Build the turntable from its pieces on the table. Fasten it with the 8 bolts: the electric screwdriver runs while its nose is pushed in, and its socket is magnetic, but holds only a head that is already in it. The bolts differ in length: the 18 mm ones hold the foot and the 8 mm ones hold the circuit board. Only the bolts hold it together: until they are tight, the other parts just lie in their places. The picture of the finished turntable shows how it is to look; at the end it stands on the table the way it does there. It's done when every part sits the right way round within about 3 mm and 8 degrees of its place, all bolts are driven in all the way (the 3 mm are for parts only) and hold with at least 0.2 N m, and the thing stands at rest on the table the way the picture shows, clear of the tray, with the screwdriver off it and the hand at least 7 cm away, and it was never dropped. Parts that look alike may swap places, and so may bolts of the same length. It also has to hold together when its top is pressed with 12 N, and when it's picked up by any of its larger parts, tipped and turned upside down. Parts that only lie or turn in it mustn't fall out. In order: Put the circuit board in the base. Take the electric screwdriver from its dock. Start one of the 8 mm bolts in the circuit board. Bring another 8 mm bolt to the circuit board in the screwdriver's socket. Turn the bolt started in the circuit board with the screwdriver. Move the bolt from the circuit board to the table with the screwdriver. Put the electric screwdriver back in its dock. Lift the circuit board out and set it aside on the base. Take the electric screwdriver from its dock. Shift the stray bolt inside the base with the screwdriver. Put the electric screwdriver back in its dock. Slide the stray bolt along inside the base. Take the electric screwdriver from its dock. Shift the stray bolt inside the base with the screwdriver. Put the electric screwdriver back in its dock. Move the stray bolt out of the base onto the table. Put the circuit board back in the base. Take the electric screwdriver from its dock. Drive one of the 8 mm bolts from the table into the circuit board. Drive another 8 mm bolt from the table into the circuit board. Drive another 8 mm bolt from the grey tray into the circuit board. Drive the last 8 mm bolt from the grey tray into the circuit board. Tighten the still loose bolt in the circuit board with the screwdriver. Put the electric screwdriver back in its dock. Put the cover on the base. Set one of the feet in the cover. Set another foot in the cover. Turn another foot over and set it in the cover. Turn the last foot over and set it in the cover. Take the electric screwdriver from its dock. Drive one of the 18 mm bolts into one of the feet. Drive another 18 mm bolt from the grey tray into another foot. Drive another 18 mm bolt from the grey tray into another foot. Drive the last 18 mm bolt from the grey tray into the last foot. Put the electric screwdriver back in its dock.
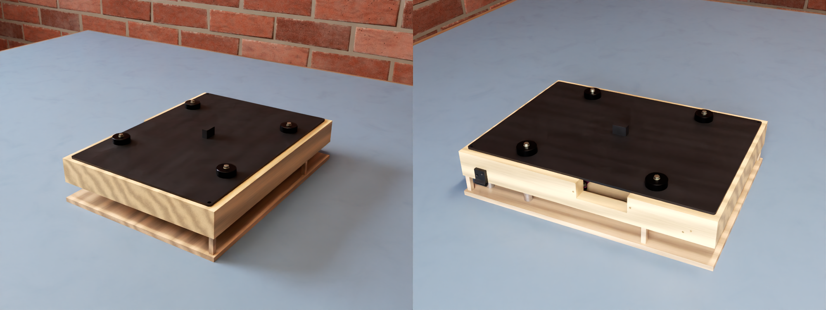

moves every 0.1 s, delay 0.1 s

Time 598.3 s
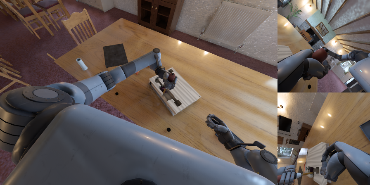C562 R594631281426498567554557562000t518539607i524550609m506543572r487541564e588575159 L540608313477497403403503523000t538441605i524463571m506464570r488468565e457595314 E521562

Li500493486m501490488r500489487
Li500493486m501490488r500489487
Li500493486m501490488r500489487
Li500493486m501490488r500489487
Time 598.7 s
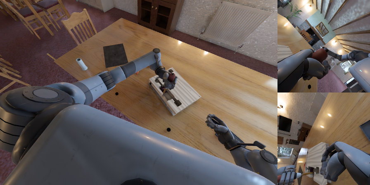C562 R594631281426498567554557562000t518539607i524550609m506543572r487541564e588575159 L540608313477497403403503523000t538441605i524463571m506464570r488468565e457595314 E521562

Li500493486m501490488r500489487
Li500493486m501490488r500489487
Li500493486m501490488r500489487
Li500493486m501490488r500489487
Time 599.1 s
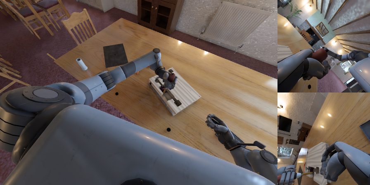C562 R594631281426498567554557562000t518539607i524550609m506543572r487541564e588575159 L540608313476497403403503523000t538441605i524463571m506464570r488468565e457595314 E521562

Li500493486m501490488r500489487
Li500493486m501490488r500489487
Li500493486m501490488r500489487
Li500493486m501490488r500489487
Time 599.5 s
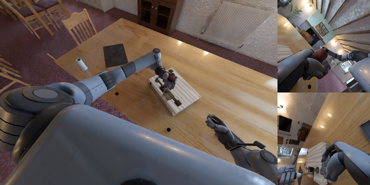C562 R594631281426498567554557562000t518539607i524550609m506543572r487541564e588575159 L540608313476497403403503523000t538441605i524463571m506464570r488468565e457595314 E521562

Li500493486m501490488r500489487
Li500493486m501490488r500489487
Li500493486m501490488r500489487
Li500493486m501490488r500489487
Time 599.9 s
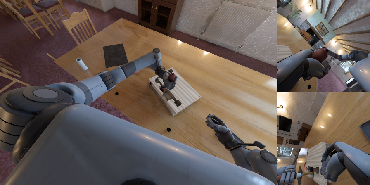C562 R594631281426498567554557562000t518539607i524550609m506543572r487541564e588575159 L540608313476497403403503523000t538441605i524463571m506464570r488468565e457595314 E521562

Li500493486m501490488r500489487
Li500493486m501490488r500489487
L502500500499495501500i500493486m501490488r500489487
L504500500499488501500i500493486m501490488r500489487
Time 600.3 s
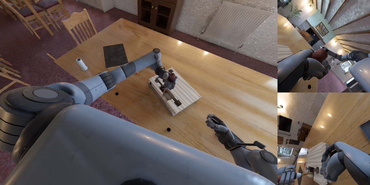C562 R594631281426498567554557562000t518539607i524550609m506543572r487541564e588575159 L541608313479497402402503521000t538441605i524463571m506464570r488468565e456596314 E521562

L505500499500485500500i500493486m501489488r500489487
L505501499500484500500i500493486m501489489r500489487
L505501499499484501500i500493486m501490488r500489487
L505500500499484501500i500493486m501490488r500489487e477508490
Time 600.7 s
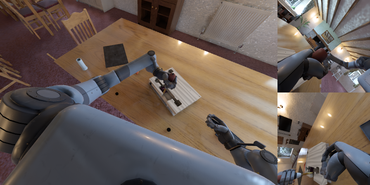C562 R594631281426498567554557562000t518539607i524550609m506543572r487541564e588575159 L544608312502497400400503498000t538441605i524463571m506464570r488468565e447601309 E521562

L504500500499489501500i500493486m501490488r500489487
L501500500499495501500i500493486m501490488r500489487
Li500493486m501490488r500489487
Li500493486m501490488r500489487
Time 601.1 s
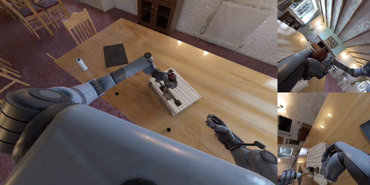C562 R594631281426498567554557562000t518539607i524550609m506543572r487541564e588575159 L545608312511497401401504489000t538441605i524463571m506464570r488468565e443602307 E521562

Li500493486m501490488r500489487
Li500493486m501490488r500489487
Li500493486m501490488r500489487
Li500493486m501490488r500489487
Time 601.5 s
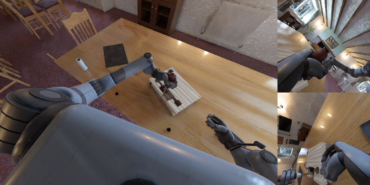C562 R594631281426498567554557562000t518539607i524550609m506543572r487541564e588575159 L545608312511496401401504489000t538441605i524463571m506464570r488468565e443602307 E521562

Li500493486m501490488r500489487
L500501500500498501500i500493486m501490488r500489487
L503500501500491501500i500493486m501490488r500489487
L506500502499484501500i500493486m501490488r500489487
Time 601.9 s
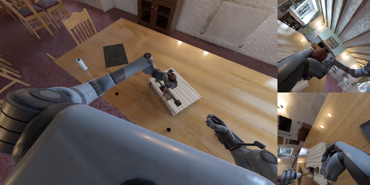C562 R594631281426498567554557562000t518539607i524550609m506543572r487541564e588575159 L546608312516497401401503483000t538441605i524463571m506464570r488468565e441602306 E521562

L507500502499481500500i500493486m501490488r500489487
L507501503500481500500i500493486m501490488r500489487
L507501504500481501500i500493486m501490488r500489487
L508500504499480501500i500493486m501490488r500489487
